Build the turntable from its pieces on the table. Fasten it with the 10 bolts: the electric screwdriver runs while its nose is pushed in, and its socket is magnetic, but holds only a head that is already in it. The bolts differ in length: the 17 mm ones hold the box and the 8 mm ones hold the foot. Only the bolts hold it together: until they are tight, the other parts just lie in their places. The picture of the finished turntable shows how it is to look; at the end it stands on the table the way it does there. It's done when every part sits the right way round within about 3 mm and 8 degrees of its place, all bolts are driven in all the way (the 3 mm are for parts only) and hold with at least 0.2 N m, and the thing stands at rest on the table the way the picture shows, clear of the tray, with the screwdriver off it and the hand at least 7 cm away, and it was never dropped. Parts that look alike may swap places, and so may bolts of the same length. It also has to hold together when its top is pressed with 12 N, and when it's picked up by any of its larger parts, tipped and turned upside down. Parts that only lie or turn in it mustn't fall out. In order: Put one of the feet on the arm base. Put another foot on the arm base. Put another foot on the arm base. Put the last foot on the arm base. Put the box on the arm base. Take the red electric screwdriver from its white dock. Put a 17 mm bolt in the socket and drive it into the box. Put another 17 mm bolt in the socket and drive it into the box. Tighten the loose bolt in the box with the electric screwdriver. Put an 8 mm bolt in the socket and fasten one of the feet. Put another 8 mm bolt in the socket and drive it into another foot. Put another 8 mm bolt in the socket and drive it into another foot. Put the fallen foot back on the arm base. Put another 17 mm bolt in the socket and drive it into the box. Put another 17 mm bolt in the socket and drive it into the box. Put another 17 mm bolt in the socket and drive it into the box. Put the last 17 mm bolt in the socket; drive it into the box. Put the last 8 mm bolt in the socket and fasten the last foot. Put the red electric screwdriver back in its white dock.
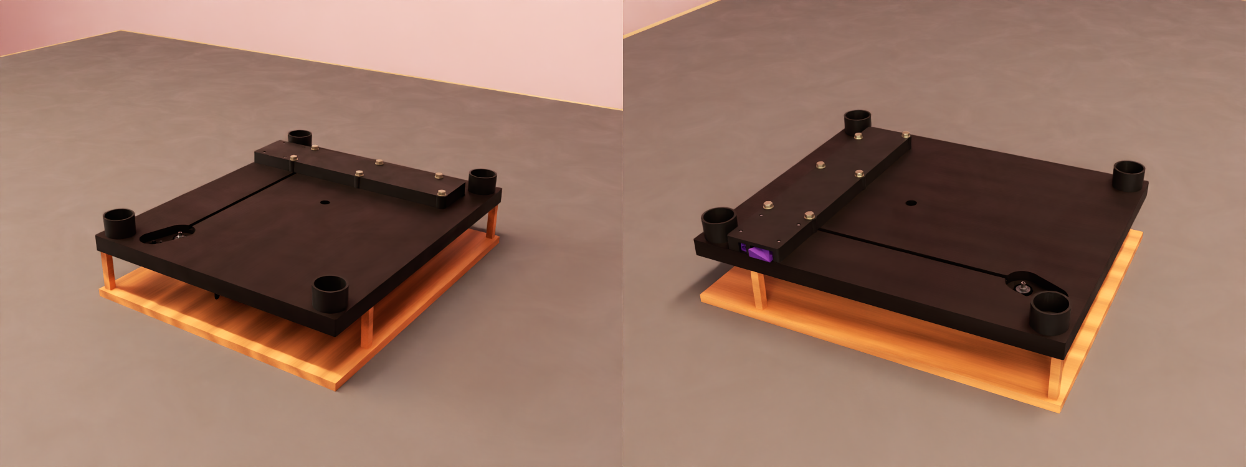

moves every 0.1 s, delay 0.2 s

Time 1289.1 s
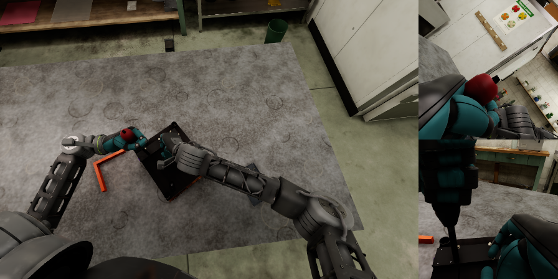C569 R456662299452587488477500597007t518531606i518563608m506544574r490540566e568618241 L454627288583498444444500417000t535436603i520462568m506463568r490466561e382628207

hold
L500503500
hold
hold
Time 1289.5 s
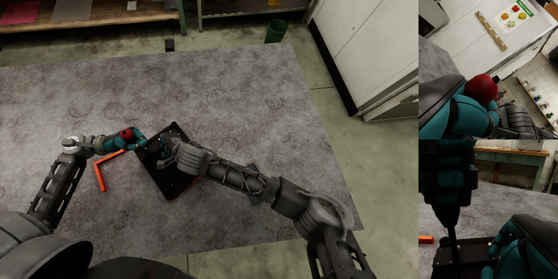C569 R456662299452587488477500597007t518531606i518563608m506544574r490540566e568618241 L454627288583498444444500417000t535436603i520462568m506463568r490466561e382628207

hold
L500503499
hold
Lm499493490
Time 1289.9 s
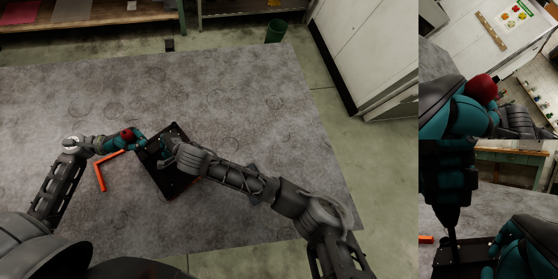C569 R456662299452587488477500597007t518531606i518563608m506544574r490540566e568618241 L454627288583498444444500417000t535436603i520462568m506463568r490466561e382628207

L500503500i500492489
hold
Lm500493490
Lr500492493
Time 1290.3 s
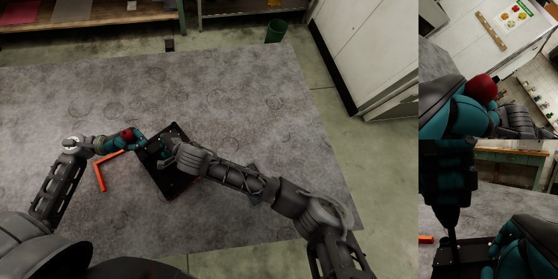C569 R456662299452587488477500597007t518531606i518563608m506544574r490540566e568618241 L454628288583498444444500417000t535436603i520462568m505463568r490466561e382628207

L500503499i501492489
hold
hold
L500503500
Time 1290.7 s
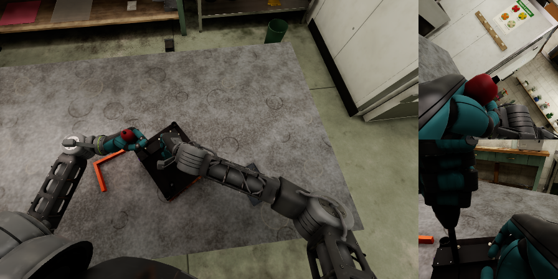C569 R456662299452587488477500597007t518531606i518563608m506544574r490540566e568618241 L454628288583498444444500417000t535436603i520462568m505463568r491466561e382628207

L499503500
L499503500
L500503500
hold
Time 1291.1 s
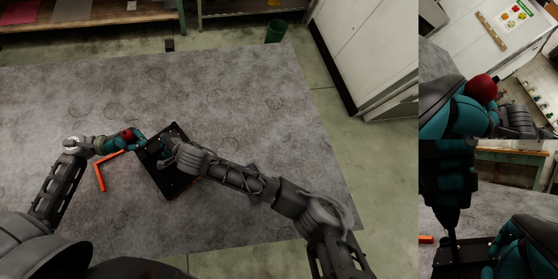C569 R456662299452587488477500597007t518531606i518563608m506544574r490540566e568618241 L454628288583498444444500417000t535436603i520462568m505463568r491466561e382628207

L500503500
Li502492489m501493490
hold
L500503500
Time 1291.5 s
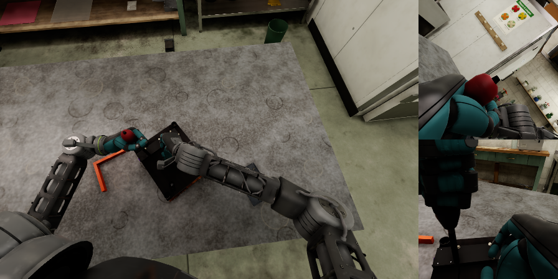C569 R456662299452587488477500597007t518531606i518563608m506544574r490540566e568618241 L454628288583498444444500417000t535436603i520462568m505463568r491466561e382628207

Li501492489
L500503500
Lr499492493
Lm500493490
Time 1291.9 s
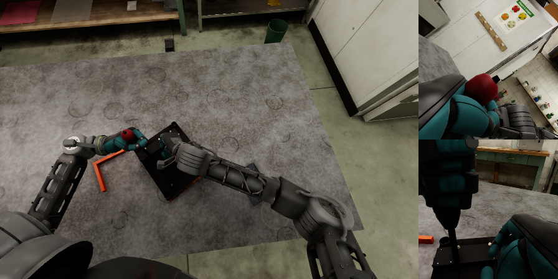C569 R456662299452587488477500597007t518531606i518563608m506544574r490540566e568618241 L454628288583498445445500417000t535436603i520462568m506463568r491466562e382628207

hold
hold
L500503500m499493490
hold
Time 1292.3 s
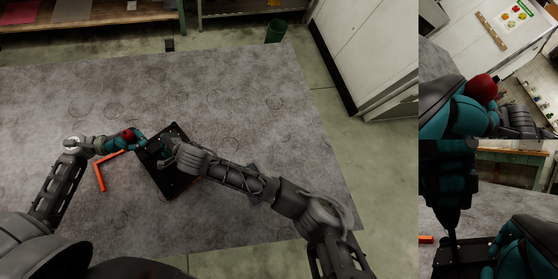C569 R456662299452587488477500597007t518531606i518563608m506544574r490540566e568618241 L454628288583498444444500417000t535436603i520462568m506463568r491466562e382628207

hold
L500504500i500492488
Lr499492493
hold
hold
hold
L499504500i501492488m500493489
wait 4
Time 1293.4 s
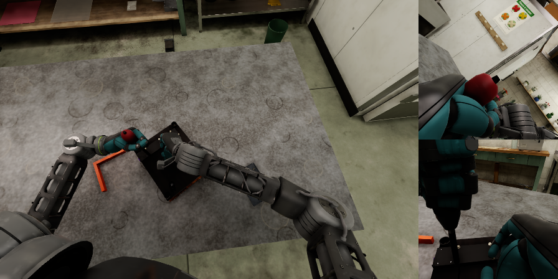C569 R456662299452587488477500597007t518531606i518563608m506544574r490540566e568618241 L454628288583498444444500417000t535436603i520462568m505463567r491466562e382628207

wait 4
L500502500499499499500
L501499500500497500500
L501495501500496501500
L500491502500497500500m501493490
L499490502500498500500t499499499
L499494501
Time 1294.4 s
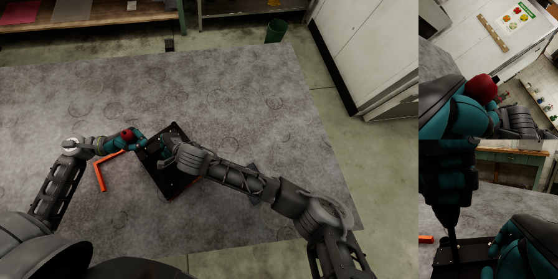C569 R456662299452587488477500597007t518531606i518563608m506544574r490540566e568618241 L454627289585499447447500415000t535436603i520462568m505463567r490466562e382628205

Lt499498498m500493490
Li502492489
L501500500501500500500t499499499
hold
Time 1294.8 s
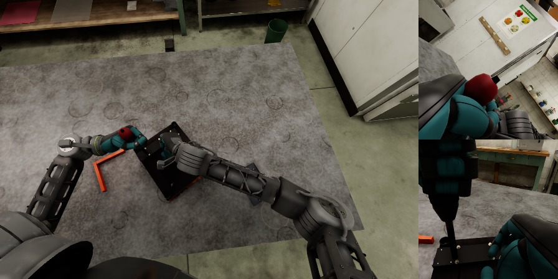C569 R456662299452587488477500597007t518531606i518563608m506544574r490540566e568618241 L454625289586499449449500414000t535436602i520462568m506463567r490466561e382627205

hold
hold
hold
hold
Li501492489
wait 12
Li500492489
hold
hold
hold
hold
Lt500498499i501492489
hold
Lm500492491
Lt499498499
hold
Li502492489r500492493
Lt499497499
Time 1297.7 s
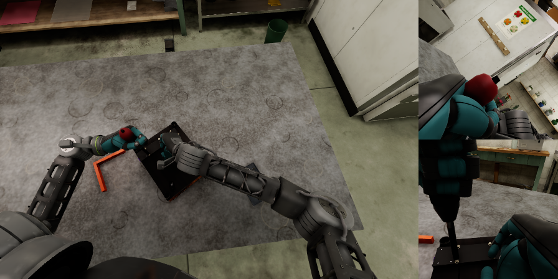C569 R456662299452587488477500597007t518531606i518563608m506544574r490540566e568618241 L454625289586498449449500414000t535435602i520462568m505463568r491466562e383627205

Lt499498499m500493490
Lt499499499
hold
hold
hold
Lt500499500
hold
hold
hold
Li501492489
hold
hold
hold
hold
Lr499492493
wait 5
Li500491489
hold
hold
Lt499498499
Li501492489
R501497500 L500496500
R504492501 L500491500t499498498
R509485502t500499500 L500481501i502492489
R513479502 L501469503501501500500
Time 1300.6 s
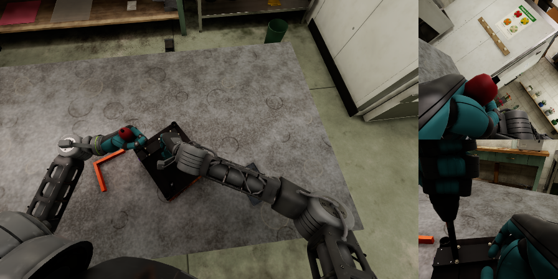C569 R456661299452587488477500597007t518531606i518563608m506544574r490540566e568618242 L454624289586498449449500414000t535436603i520462568m505463568r490466561e383627205

R522482501501500498500t499496500i499503500 L504462506501503499500
R533491499503500496500 L510461511502505497500t500499500
R542501497504500495500t499493500i499507500e533491489 L518469518503507495500e494508542
R547506497504500494500 L525480523504510493500
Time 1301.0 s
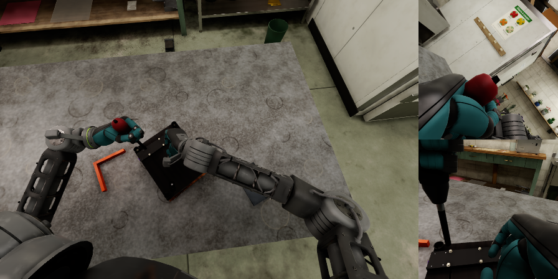C569 R464654299453588489477499597010t517529606i518564608m506544574r490540566e574615242 L455611291584498446446502416000t535435602i520462568m505463568r490466561e380627208

R548508497504500493500t500492501i499508500 L527487527505512491500
R547509497504500493500t500495500 L527488528505513491500
R547508496504500493500t499493501i499507500e531489481 L527486528504513491500
R548506495505500493500 L526481528503513491500
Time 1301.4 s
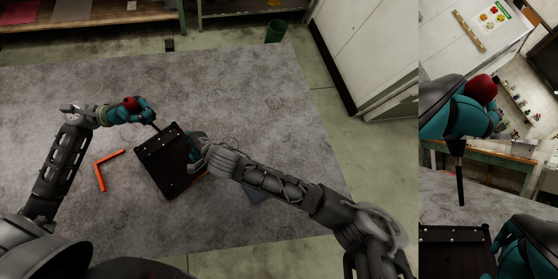C569 R484657298462592495477495597023t517521607i517573608m506544574r490540566e588611235 L465602300574492433434513426000t535436603i520462568m505463568r490466561e381632229

R548503495505500493500t499493506i499507506 L524480525503511492500
R547502494504500493500t499495505 L520483520503508494500
R545501494504499493500t499495506i499507510e526484477 L513490512501505496500
R545501494505500493500t500495507 L506495505i501492489
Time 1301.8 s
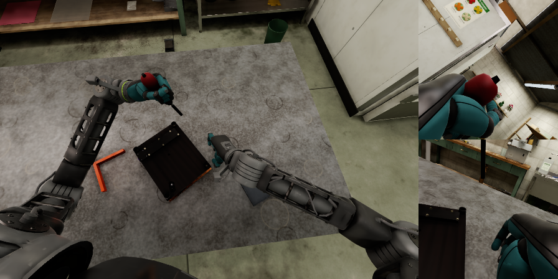C569 R505659296471596502476491597034t516513611i515581612m506544574r490540566e601607225 L475595311559486421425526439000t535436603i520462568m505463568r490466561e391635254

R545500495505500493500t500496507i500503506
R545501494504500493500i500501502 L499500499501500500500
R544506495504500493500e518486473 L499500500
R543515496504500494500
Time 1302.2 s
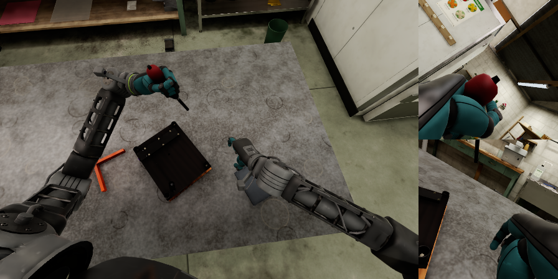C569 R525659293481598509475486596043t515507619i515587621m506544574r490540566e612601214 L478593313556484419423528442000t535436603i520462568m505463568r490466561e396635260

R540524497504500494500t500499500
R536530497504500495500 Lm501493489
R530530497503500496500
R524525499502500496500 Lr500491493
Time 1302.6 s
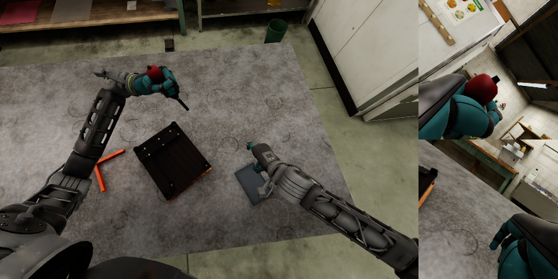C569 R543667292491598515473483595044t515507620i515587621m506544574r490540566e618597202 L477593313556484419423528442000t535436603i520462568m505463568r490466561e396635260

R515516500502500497500
R506507500 Lm500493490
hold
hold
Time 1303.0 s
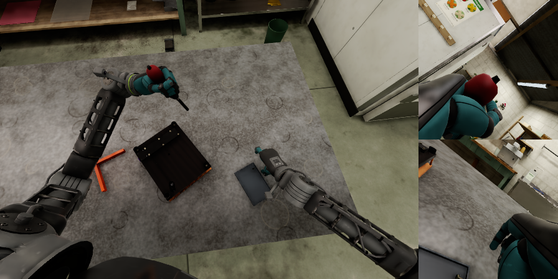C569 R552676291495598518472481594044t515507620i515587621m506544574r490540566e618600197 L477593313556484419423528442000t535436603i520462568m506463567r491466561e396635260

hold
hold
hold
Lr499491494
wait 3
Li500492489
hold
Lr499492493
hold
Lt499498499
Li501492489
hold
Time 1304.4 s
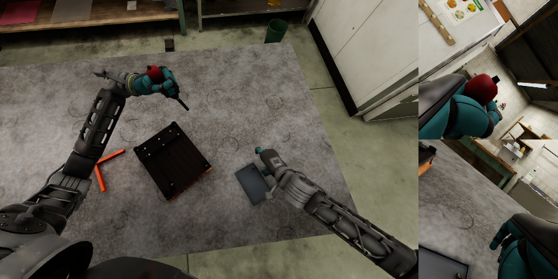C569 R552676291495598518472481594044t515507620i515587621m506544574r490540566e618600196 L477593313556484419423528442000t535435602i520462568m506463567r490466561e396635260

Lt499498498
hold
hold
Lt499498499i502492489
Lm500492491
hold
Lt499499500
Lt500499500
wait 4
R496500504e499499507 Lm500493490
R490501508
R484503513
R482505515
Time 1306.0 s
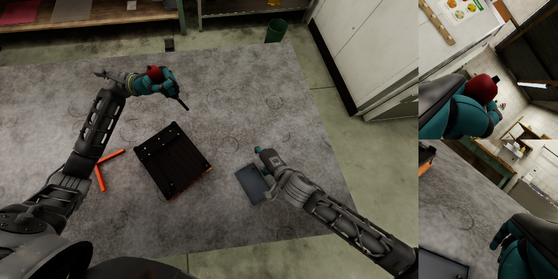C569 R551676292495598518472481594044t515507620i515587621m506544574r490540566e618600197 L477593313556484419423528442000t535436603i520462568m505463568r490466562e396635260

R486507511 Li501492488
R494510505
R500509498
R501504494
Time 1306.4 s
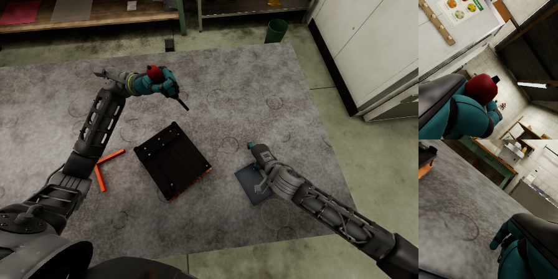C569 R545678297495598518472481594044t515507620i515587621m506544574r490540566e614603204 L477593313556484418423528442000t535436603i520462568m505463568r490466562e396635260

R501501493
R500501493
R500500492
R501500491t500498500 Lr500491493
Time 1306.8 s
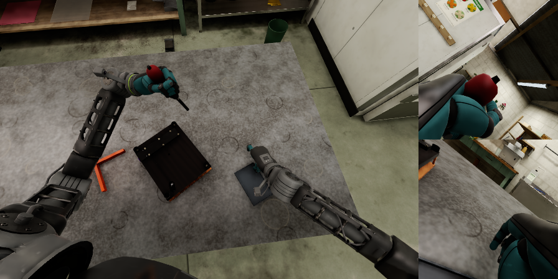C569 R545680295495598518472481594043t515507620i515587621m506544574r490540566e614605203 L477593313556484419423528442000t535436603i520462568m505463568r490466562e396635260

R501500492
R500500493
R500496495
R500492497t500501499i500498497
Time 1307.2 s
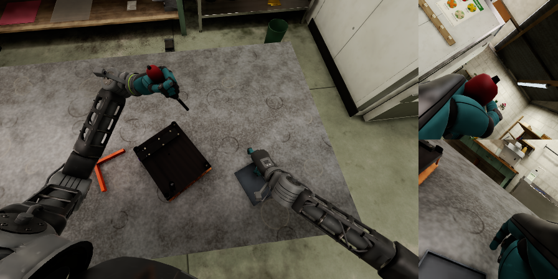C569 R545680291495598518472481594044t515506620i515587621m506544574r490540566e615605200 L477593313556484419423528442000t535436603i520462568m505463568r491466562e396635260

R506491494497500500500t500506492i500495492
R514495489493500500500t500508489i501492488
R520498487490500500500t501511489i502489491e510477498
R520500486489500500500t502511494i502489495
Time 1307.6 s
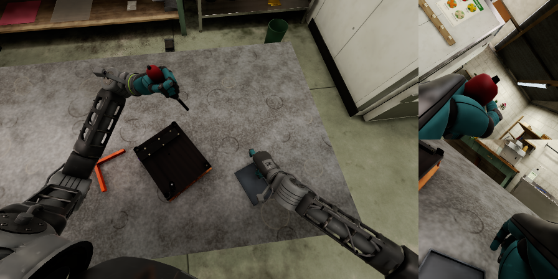C569 R547677288495599515472484595038t515511615i515582615m506544574r490540566e616603198 L477593313556484419423528442000t535436603i520462568m505463568r491466562e396635260

R517500488491500500500t502509497i502490498 Li500491489
R513500490493500500500t501511499i501488500
R507500494495500500500i501495500
Ri501495500
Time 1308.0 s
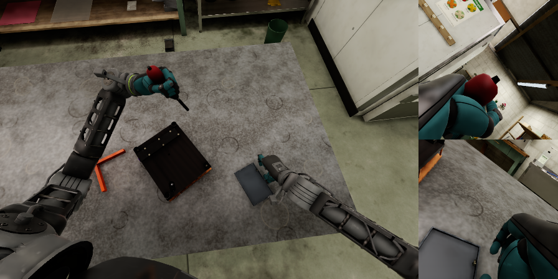C569 R555678282495600501472497596018t517523607i517569608m506544574r490540566e620595197 L477593313556484419423528442000t535436603i520462568m505463568r491466562e396636260

Ri500499499 Lt499498499i501492489
Rt500498498i501493497m500500499r500501499 Lr499492493
Rt501506496i502488495m500500497r500500497 Lt499498498
Rt502513494i503484492m500500497r500500497
